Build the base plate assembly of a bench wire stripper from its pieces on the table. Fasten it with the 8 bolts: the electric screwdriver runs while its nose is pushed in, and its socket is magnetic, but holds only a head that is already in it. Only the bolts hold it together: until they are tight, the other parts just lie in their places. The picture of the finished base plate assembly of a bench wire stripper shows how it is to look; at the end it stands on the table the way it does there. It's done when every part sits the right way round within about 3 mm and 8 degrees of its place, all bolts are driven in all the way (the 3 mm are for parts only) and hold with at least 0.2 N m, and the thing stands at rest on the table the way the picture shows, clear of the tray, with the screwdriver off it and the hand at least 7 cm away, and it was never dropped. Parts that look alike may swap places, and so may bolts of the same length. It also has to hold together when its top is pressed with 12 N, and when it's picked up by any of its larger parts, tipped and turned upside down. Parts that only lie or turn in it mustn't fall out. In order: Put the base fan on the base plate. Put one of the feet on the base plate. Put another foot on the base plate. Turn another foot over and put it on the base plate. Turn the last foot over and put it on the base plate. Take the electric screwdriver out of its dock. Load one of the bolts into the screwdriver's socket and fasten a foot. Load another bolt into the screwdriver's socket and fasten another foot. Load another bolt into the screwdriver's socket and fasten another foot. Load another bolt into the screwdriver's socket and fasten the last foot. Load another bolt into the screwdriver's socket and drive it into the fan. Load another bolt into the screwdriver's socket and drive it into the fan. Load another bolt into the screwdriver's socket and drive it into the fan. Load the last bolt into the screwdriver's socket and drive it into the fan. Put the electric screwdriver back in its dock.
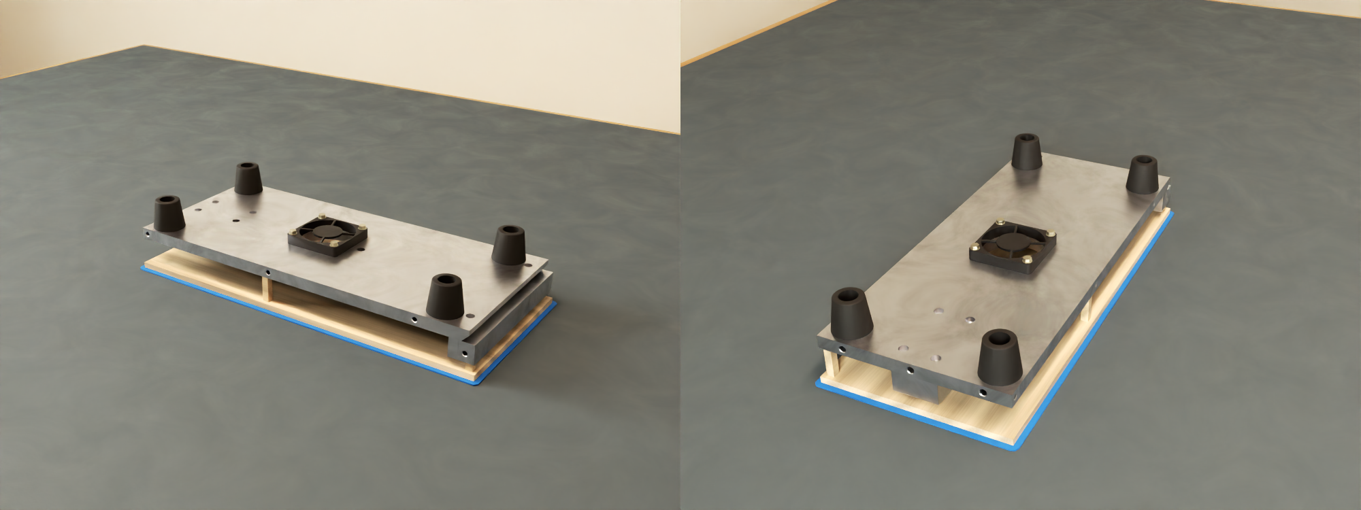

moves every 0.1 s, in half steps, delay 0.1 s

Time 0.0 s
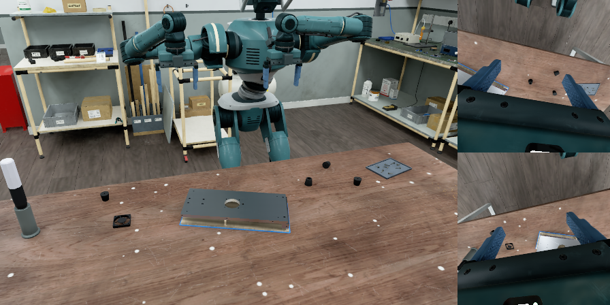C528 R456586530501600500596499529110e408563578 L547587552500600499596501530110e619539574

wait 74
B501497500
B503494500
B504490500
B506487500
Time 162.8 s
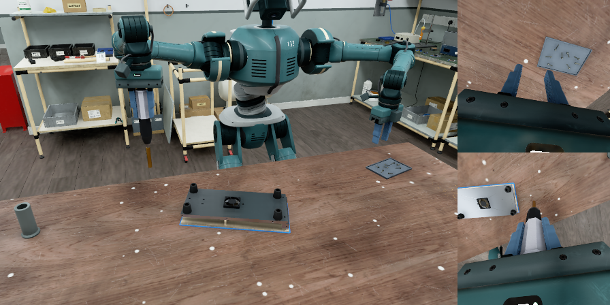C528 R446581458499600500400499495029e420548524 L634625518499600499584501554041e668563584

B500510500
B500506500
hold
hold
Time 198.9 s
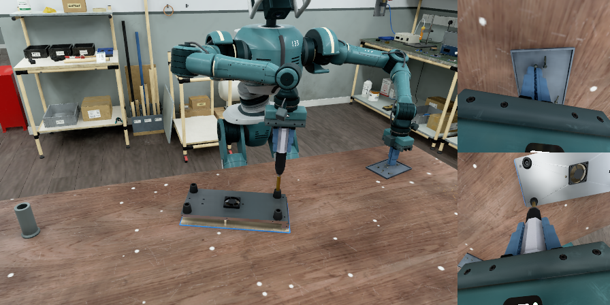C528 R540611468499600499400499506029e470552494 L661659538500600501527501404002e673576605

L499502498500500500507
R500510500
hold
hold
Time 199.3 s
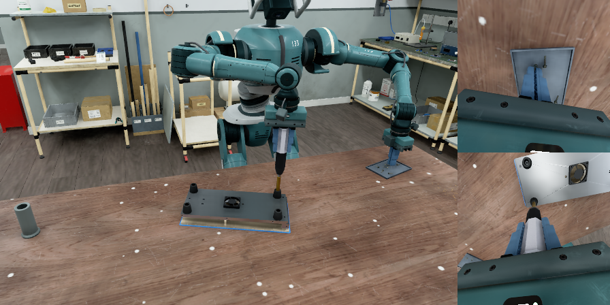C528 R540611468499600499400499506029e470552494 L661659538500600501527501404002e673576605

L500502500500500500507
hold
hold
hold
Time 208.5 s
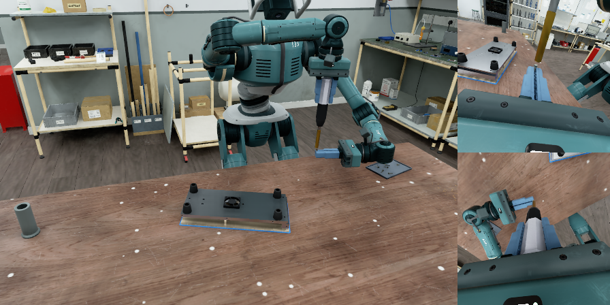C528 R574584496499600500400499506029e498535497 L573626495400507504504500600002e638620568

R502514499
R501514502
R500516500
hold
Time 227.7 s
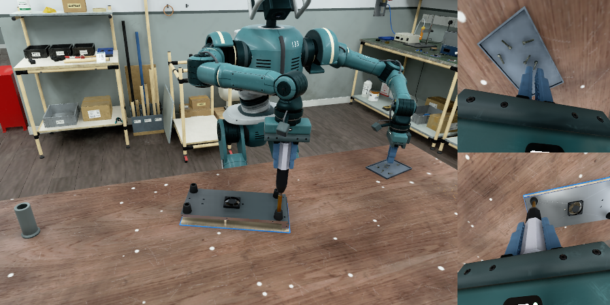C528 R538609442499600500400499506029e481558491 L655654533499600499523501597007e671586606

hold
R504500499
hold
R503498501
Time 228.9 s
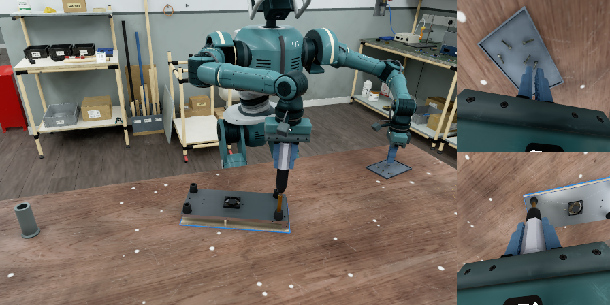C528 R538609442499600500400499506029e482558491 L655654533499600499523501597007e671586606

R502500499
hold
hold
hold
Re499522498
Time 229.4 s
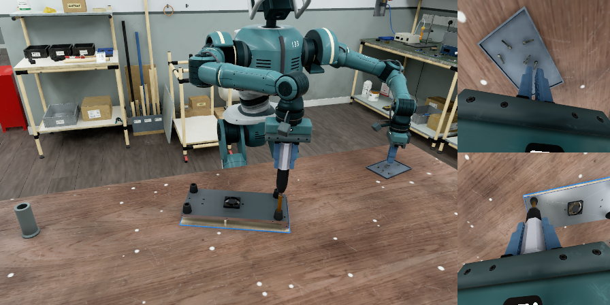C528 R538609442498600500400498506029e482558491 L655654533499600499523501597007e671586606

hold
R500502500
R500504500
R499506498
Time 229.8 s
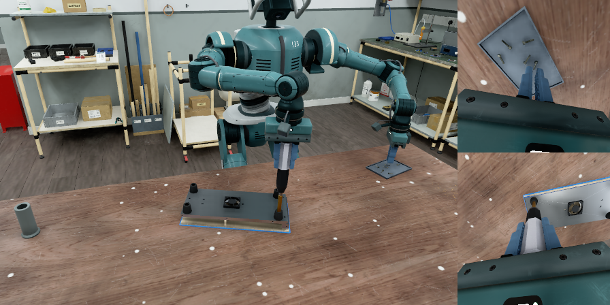C528 R538609442498600500400498506029e482561491 L655654533499600499523501597007e671586606

R501508497
hold
hold
R500508500
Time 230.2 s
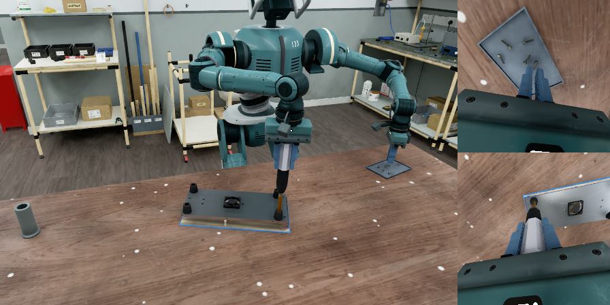C528 R538610442498600500400498506029e483561491 L655654533499600499523501597007e671586606

hold
hold
hold
hold
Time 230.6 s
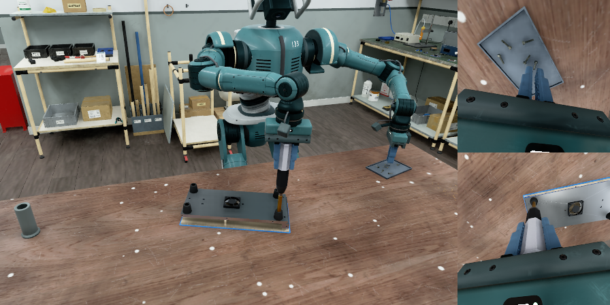C528 R538610442498600500400498506029e482561491 L655654533499600499523501597007e671586606

hold
hold
hold
R501508497
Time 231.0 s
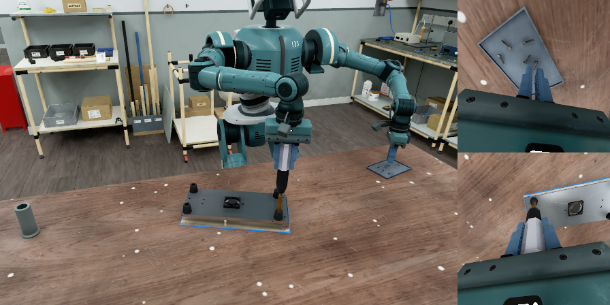C528 R538610442498600500400498506029e482561491 L655654533499600499523501597007e671586606

hold
hold
hold
R500508500
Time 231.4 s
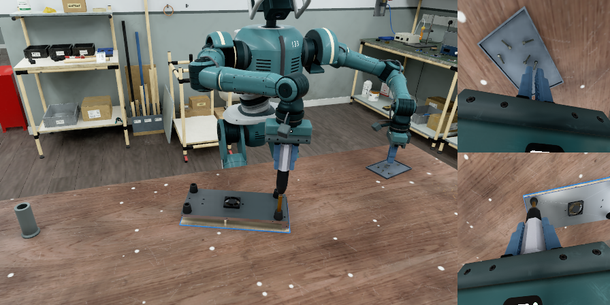C528 R538610442498600500400498506029e483561491 L655654533499600499523501597007e671586606

hold
hold
L502506499
R499508498 L502512499
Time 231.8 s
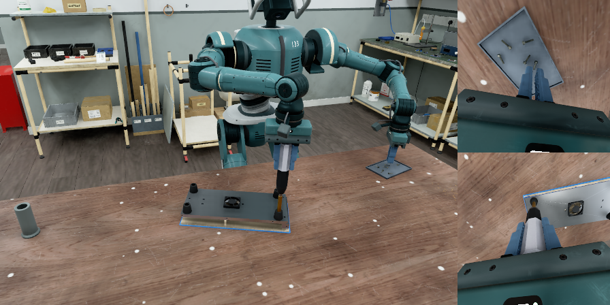C528 R538610442498600500400498506029e482561491 L655654533499600499523501597007e671586606

L503516501
L503516501
R501508497 L502514499
L500510500
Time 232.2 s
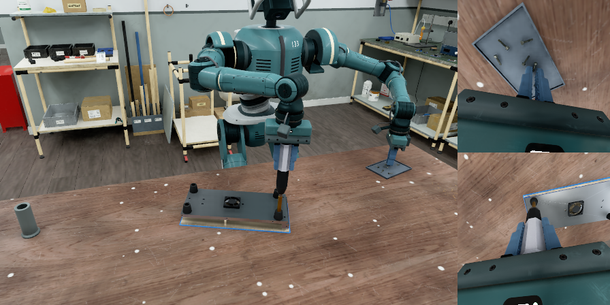C528 R538610442498600500400498506029e482561491 L656658533499600499522501597007e670587606

L500508500
R500508500 L500506500
L499506498
hold
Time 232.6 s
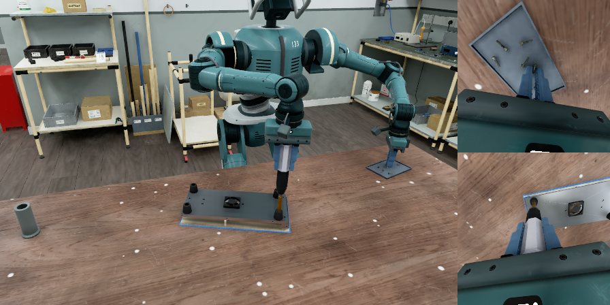C528 R538611442498600500400498506029e482561491 L655659533499600499523501597007e670587606

R499510498 L500504500
L502504499500500500497
hold
R501508497
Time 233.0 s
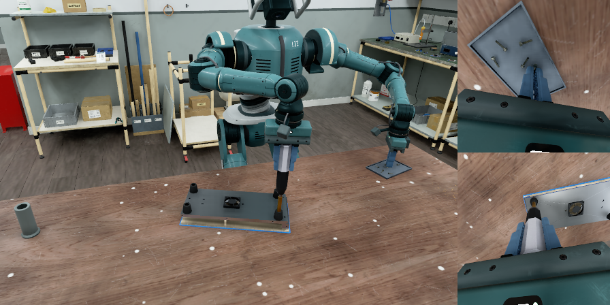C528 R538611442499600500400499506029e482562491 L656659533499600499522501597003e670588606

L499502498
hold
R502510499
hold
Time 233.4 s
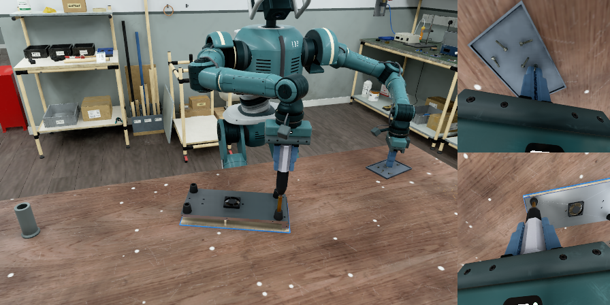C528 R538611442498600500400498506029e482562491 L656659533499600499522501597002e670588606

hold
R499508498
hold
hold
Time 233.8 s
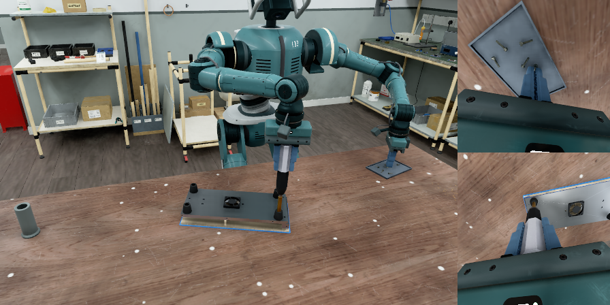C528 R538611442498600500400498506029e482562491 L656659533499600499523501597002e670588606

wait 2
R501500497
R502492499 L500498500
R502484499 L500482500501500502500
R502476499 L499462498
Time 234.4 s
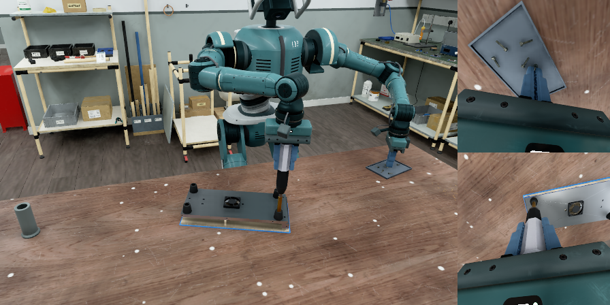C528 R538610442498600500400498506029e482561491 L655659533499600499523501597002e670588606

R502452499 L492450496500498506500
R503438501 L483452493501498510500
R504424501 L461464483503498522500
R504418501 L437474474502496533500
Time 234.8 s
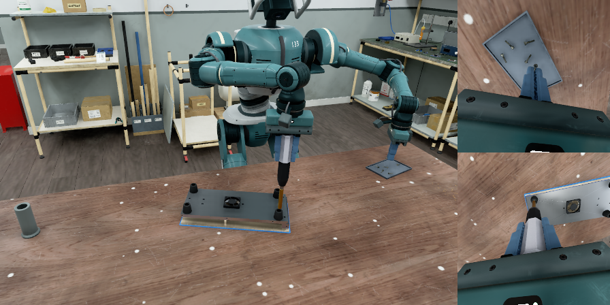C528 R538602442499600500400499506029e483557491 L654650532495600499522502598002e671585606

R507414510 L416480466505496542500
R514418523 L399482459505494549500
R529436543 L391482455504494551500
R542456564e496468508 L392480457506494551500
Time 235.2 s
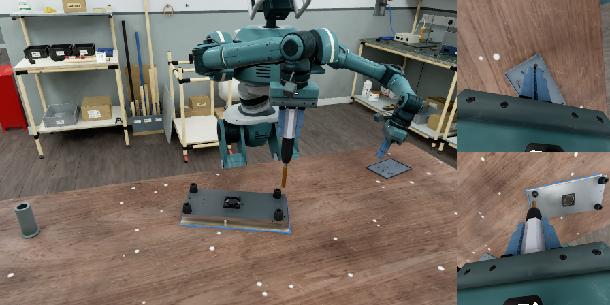C528 R539587443499600500400499506029e486549492 L640646526471596501519504598002e669591599

R548480577e490464509 L396478456506496551500
R547494582 L396476456506496551500
R549506581 L399476459506496551500
R553508582 L401474458508494550500
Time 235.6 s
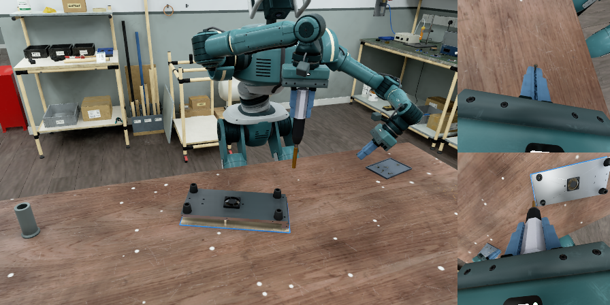C528 R549580459499600499400499506029e485543494 L615640516435576503512506599002e663600588

R555508581 L399472455508496552500
R552506576e524490503 L403472451508496550500
R550504577 L403472451508496550500
R550504577 L406470455508498550500
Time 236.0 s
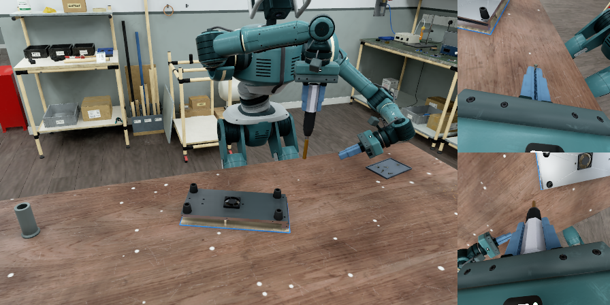C528 R560581476499600499400499506029e489542494 L594634506411546505507504600002e654610578

R551502574 L414470460506498546500
R546502565 L430472466506498538500
R535500550 L448478477505498528500
R523498533 L468486485504498518500
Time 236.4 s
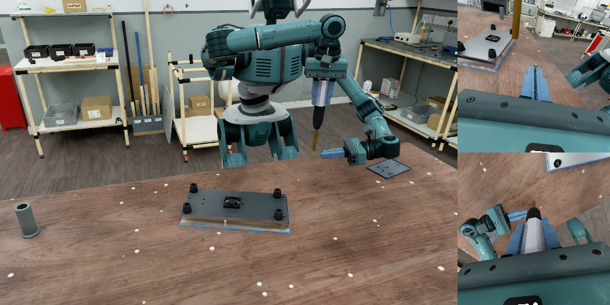C528 R571583491499600499400499506029e497540495 L577628497401514505506500600002e641618569

R513496515 L486494494
L495498497
R500498500 L500500500
hold
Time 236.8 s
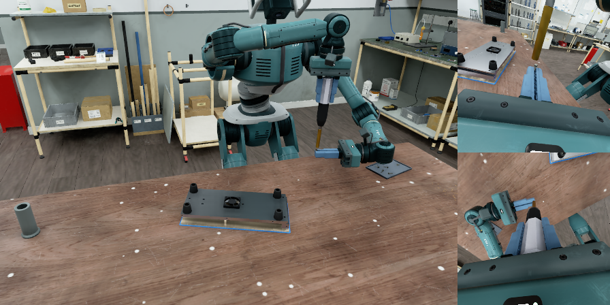C528 R574582495499600500400499506029e500540496 L573626495400506505505499600002e637620567

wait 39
R501500502
R500504506
R500510506
R499514504
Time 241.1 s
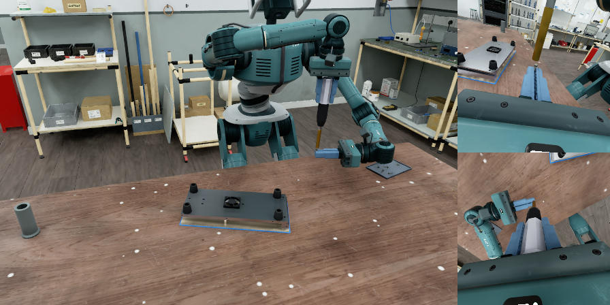C528 R574583496499600500400499506029e499540496 L573626495400507505505499600002e637620567

R499514503
R499514503
R500516500
hold
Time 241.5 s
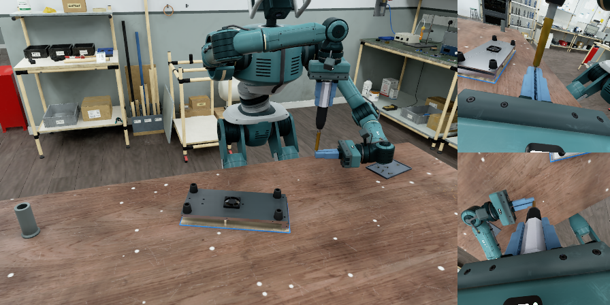C528 R574586496499600499400499506029e499541495 L573627495400507505505499600002e637620567

hold
hold
hold
hold
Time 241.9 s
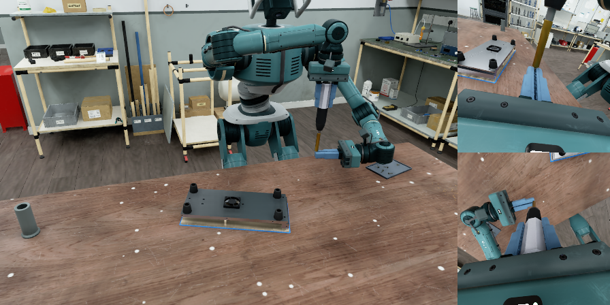C528 R574587496499600500400499506029e499542495 L573627495400507505505499600002e637620567

R500508500
hold
hold
hold
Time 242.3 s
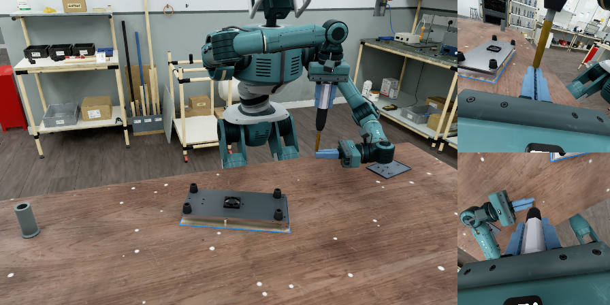C528 R574587496499600499400499506029e499542495 L573627495400507505505499600002e637620567

hold
R500508500
hold
hold
hold
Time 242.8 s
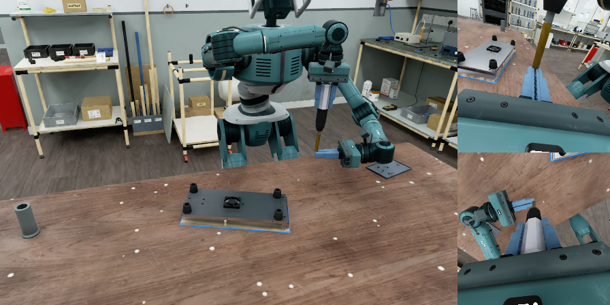C528 R574587496499600500400499506029e499542495 L573627495400507505505499600002e637620567

hold
hold
hold
hold
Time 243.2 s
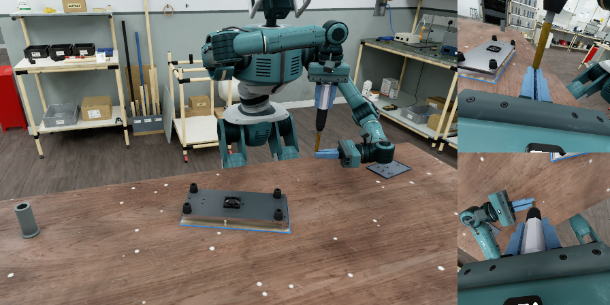C528 R574587496499600500400499506029e499542495 L573627495400507505505499600003e637620567

hold
hold
hold
hold
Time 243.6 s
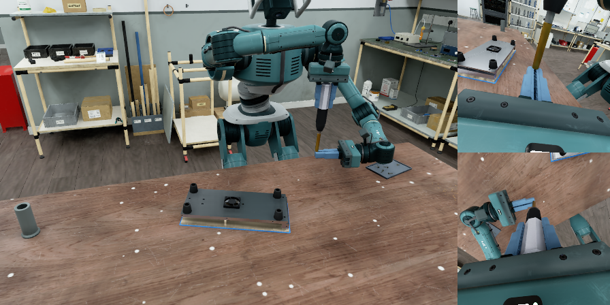C528 R574587496499600500400499506029e499542495 L573627495400507505505499600003e637620567

hold
hold
R500502500
R501496502 L500496500501500502511
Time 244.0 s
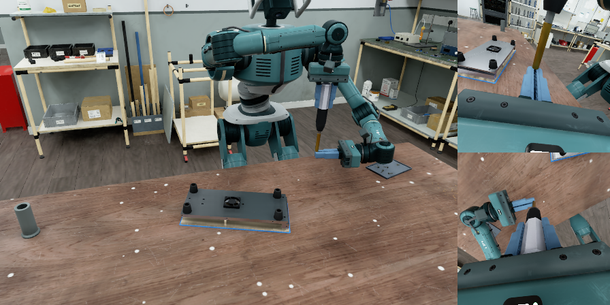C528 R574587496499600500400499506029e499542495 L573627495400507505505499600003e637620567

R501496502
hold
R499502498
L501500502
